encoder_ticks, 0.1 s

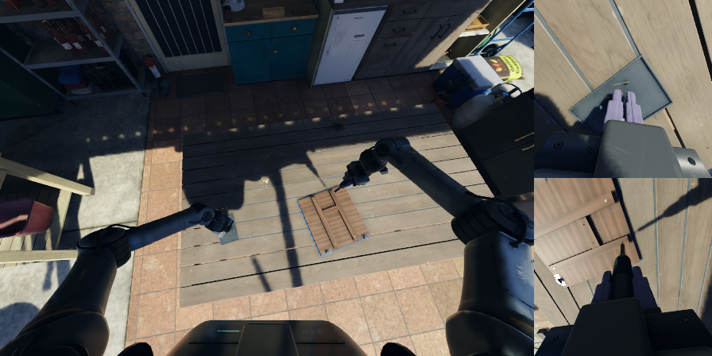R joints 58 48 -79 72 -71 -16 10, 501 -375 227, 0 0 -100, 99 16 0, 29. L joints 36 36 -92 78 -43 -24 -3, 300 198 33, -8 -12 -99, -85 52 1, 7. Torso joints 735. Base. Head 0 69. Camera 216 0 1003, 36 0 -93, 0 -100 0
2707,2596,1151,2871,1245,1868,2163,29,2452,2461,1005,2931,1558,1773,2010,7,735,0,0,2048,2049,2830

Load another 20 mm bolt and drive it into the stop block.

2698,2589,1147,2854,1260,1868,2151,0,2445,2444,1001,2896,1574,1784,1994,9,736,0,0,2048,2049,2830
